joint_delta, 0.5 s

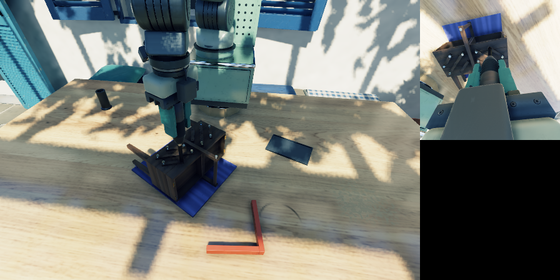R joints 13 34 13 103 -10 45 -55, 482 -54 238, 0 0 -100, 87 -49 0, 32. Camera 816 61 502, -74 -9 -66, -14 99 1

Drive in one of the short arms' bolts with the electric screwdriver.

R497504497504496490504490
